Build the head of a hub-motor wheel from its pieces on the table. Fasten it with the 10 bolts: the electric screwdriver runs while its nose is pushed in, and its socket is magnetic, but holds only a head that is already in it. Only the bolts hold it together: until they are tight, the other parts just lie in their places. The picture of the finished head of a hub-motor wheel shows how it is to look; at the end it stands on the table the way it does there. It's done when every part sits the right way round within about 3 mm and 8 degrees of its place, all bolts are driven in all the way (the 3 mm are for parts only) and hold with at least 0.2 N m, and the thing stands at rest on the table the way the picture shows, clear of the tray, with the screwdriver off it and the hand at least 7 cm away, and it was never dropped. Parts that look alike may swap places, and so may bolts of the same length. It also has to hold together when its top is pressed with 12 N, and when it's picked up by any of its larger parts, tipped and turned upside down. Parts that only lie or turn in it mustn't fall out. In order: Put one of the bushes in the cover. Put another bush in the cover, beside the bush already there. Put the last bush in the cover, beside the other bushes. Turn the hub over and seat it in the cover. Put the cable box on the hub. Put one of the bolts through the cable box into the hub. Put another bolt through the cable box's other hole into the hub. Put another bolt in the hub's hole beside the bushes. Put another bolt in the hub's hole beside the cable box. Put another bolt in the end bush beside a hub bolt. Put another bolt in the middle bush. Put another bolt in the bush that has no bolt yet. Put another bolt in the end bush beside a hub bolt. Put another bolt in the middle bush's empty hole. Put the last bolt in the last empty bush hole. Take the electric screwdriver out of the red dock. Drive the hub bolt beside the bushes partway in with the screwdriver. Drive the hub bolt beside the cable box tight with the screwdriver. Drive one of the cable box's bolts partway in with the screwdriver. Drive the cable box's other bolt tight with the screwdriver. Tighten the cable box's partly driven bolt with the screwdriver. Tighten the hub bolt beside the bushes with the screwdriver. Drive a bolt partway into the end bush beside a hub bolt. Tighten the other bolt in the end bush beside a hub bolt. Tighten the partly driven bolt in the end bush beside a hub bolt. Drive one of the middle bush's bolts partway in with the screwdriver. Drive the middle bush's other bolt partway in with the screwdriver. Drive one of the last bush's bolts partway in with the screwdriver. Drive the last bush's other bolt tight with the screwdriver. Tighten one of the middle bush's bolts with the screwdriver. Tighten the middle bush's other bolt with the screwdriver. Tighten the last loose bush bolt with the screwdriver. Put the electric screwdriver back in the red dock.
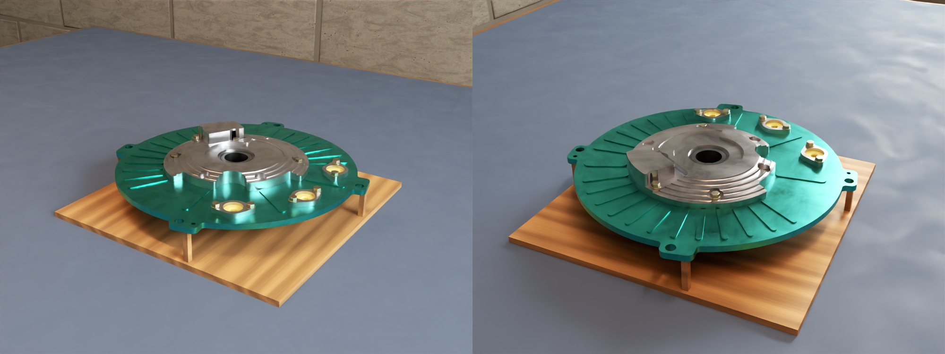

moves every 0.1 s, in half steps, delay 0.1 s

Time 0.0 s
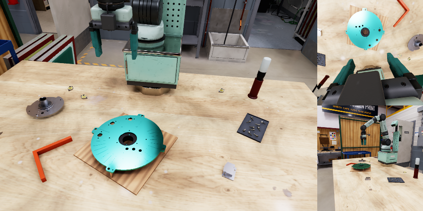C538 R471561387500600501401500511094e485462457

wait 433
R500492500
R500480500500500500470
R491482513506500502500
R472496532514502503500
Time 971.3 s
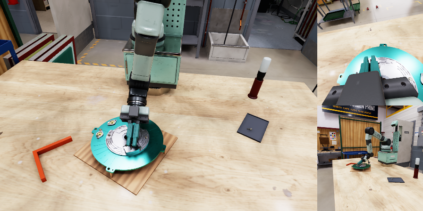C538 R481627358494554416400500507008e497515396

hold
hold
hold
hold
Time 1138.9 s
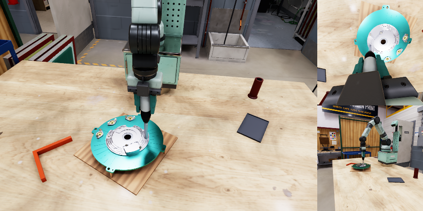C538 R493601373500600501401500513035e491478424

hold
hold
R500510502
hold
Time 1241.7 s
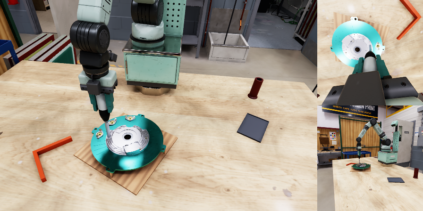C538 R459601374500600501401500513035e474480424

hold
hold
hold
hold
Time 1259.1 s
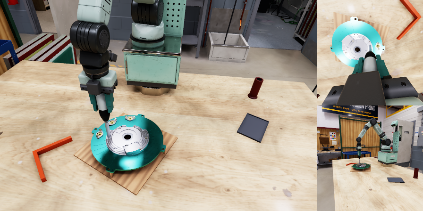C538 R459601374500600501401500513035e474480424

hold
hold
hold
hold
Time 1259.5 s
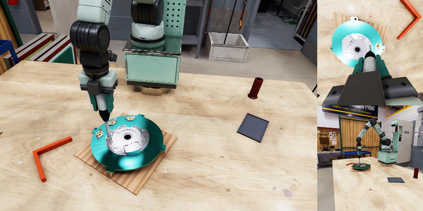C538 R459601374500600501401500513035e474480424

hold
hold
hold
hold
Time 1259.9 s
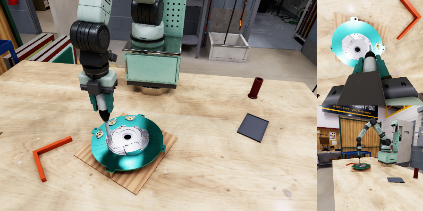C538 R459601374500600501401500513035e474480424

hold
hold
hold
hold
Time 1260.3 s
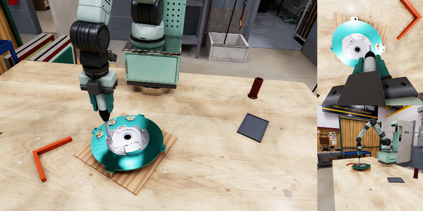C538 R459601374500600501401500513035e474480424

hold
hold
hold
hold
hold
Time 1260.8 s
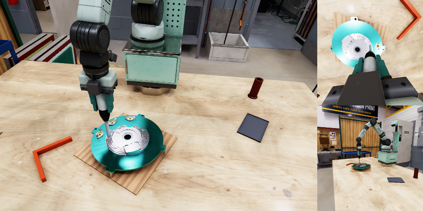C538 R459601374500600501401500513035e474480424

hold
hold
hold
hold
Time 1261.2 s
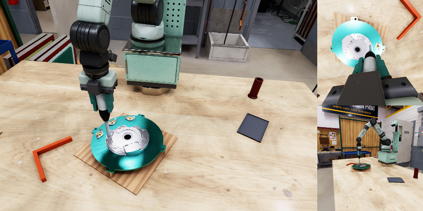C538 R459601374500600501401500513035e474480424

hold
hold
hold
hold
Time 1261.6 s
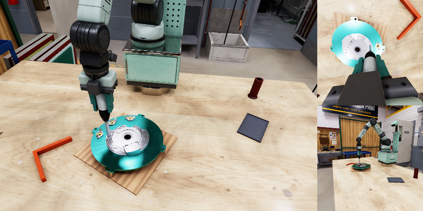C538 R459601374500600501401500513035e474480424

hold
hold
hold
R500506502
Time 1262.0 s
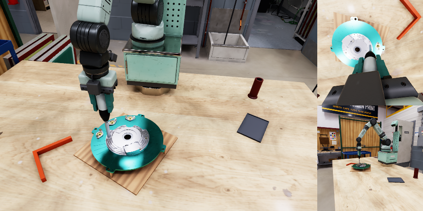C538 R459601374500600501401500513035e474480424

R500498502
R500484502
R498468502
R488460509
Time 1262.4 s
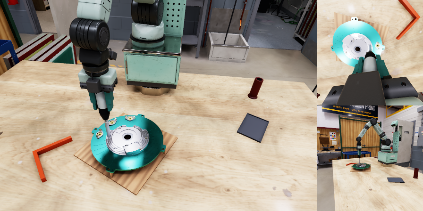C538 R459599374500600501401500513035e475479425

R471466520
R462482528
R462494526
R469506522
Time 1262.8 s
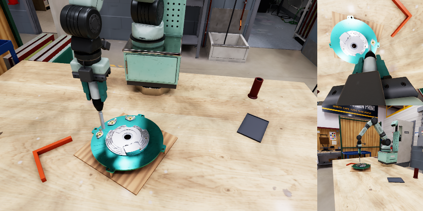C538 R453593379500600501401500513035e473476431

R483514513
R490518507
R498514502
R500508502
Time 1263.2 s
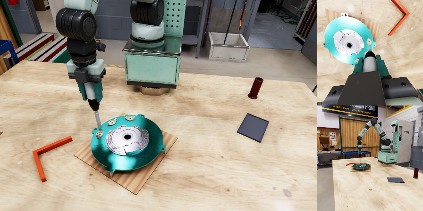C538 R450597381500600501401500513035e470476431

hold
R500498500
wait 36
R500500500
hold
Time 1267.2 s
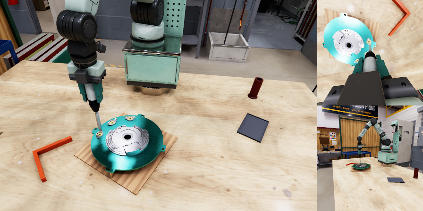C538 R450597381500600501401500513035e470477430

R500502500
hold
R500500500
R500500500
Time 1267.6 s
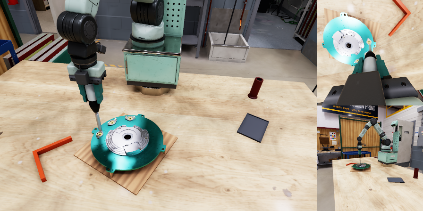C538 R450598381500600501401500513035e470477430

R500502500
R500502500
R502502500
hold
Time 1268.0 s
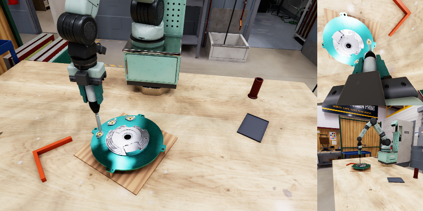C538 R450599381500600501401500513035e470477430

R500500500
R500502500
hold
hold
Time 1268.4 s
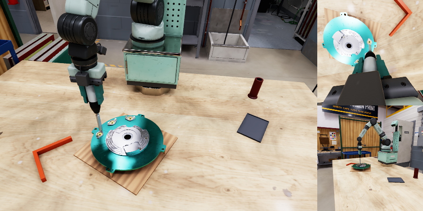C538 R450599381501600501401501513035e470478429

R502502500
hold
R500500500
hold
